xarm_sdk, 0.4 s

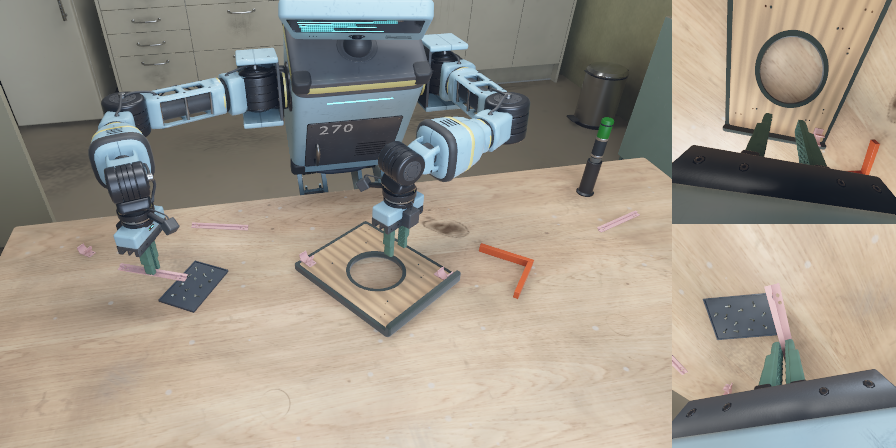R 512 -518 131, 1 0 -100, 91 -41 1, 6. L 543 2 129, 1 0 -100, -55 84 0, 33. Base. Camera 1414 -280 876, -79 14 -60, 18 98 -1
right.set_servo_cartesian([512.0, -518.4, 130.9, 179.4, -0.3, 65.9])
right.set_gripper_position(47)
left.set_servo_cartesian([543.2, 2.1, 129.4, -179.9, 0.4, -146.9])
left.set_gripper_position(256)
base.move(0.0, 0.0, 0.0)

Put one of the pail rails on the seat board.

right.set_servo_cartesian([511.7, -518.7, 130.9, 179.5, -0.4, 65.9])
right.set_gripper_position(40)
left.set_servo_cartesian([542.9, 1.9, 129.6, -180.0, 0.4, -147.0])
base.move(30.5, 53.2, 0.0)
